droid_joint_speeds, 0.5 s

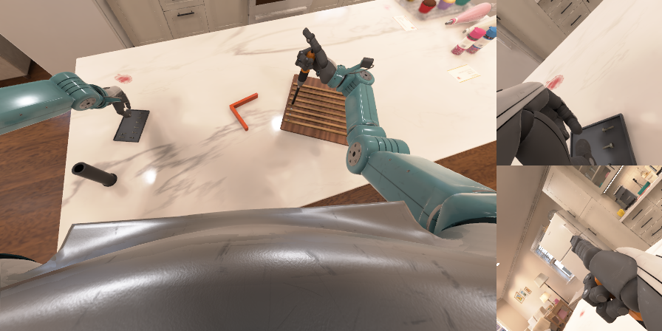R joints 47 11 10 48 103 -85 -4, 587 -164 212, -29 95 13, 96 27 10, 0, tips 67 94 79, 22 38 63, 5 34 55. L joints 83 58 -103 80 48 -39 64, 592 417 42, 0 0 -100, -97 -26 0, 3, tips 18 -34 107, 18 -60 108, 6 -44 74. Torso joints 280. Base. Head -4 68. Camera 135 -3 550, 38 -3 -93, -7 -100 0

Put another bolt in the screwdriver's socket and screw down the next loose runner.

[0.00, 0.00, 0.00, -0.02, 0.00, 0.00, -0.01, 1.00, 0.000, 0.000, 0.000, 0.000, 0.000, 0.000, 0.000, 0.000, 0.000, 0.00, 0.00, 0.00, 0.00, 0.00, 0.00, 0.00, 0.98, 0.000, 0.000, 0.000, 0.000, 0.000, 0.000, 0.000, 0.000, 0.000, 0.000, 0.000, 0.000, 0.000, 0.00, 0.00]
